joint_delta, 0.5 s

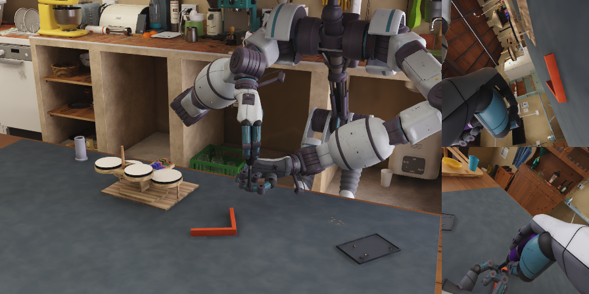R joints 85 28 -44 108 43 -94 33, 767 -42 1006, -1 -1 -100, 94 35 -1, 25, tips 22 36 152, 34 81 154, 10 82 154. L joints 109 34 -118 111 -45 -55 50, 775 -44 888, 99 1 -13, -3 98 -20, 0, tips 24 -51 133, 28 -64 134, 9 -55 83. Torso joints 419. Base. Camera 2017 472 1547, -84 -41 -37, -44 90 0

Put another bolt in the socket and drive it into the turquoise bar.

R521498504499515483503485t502529490i498489497m499486495 L498500499499500500501500t500497498i500502499m500500500 T501 B500500500
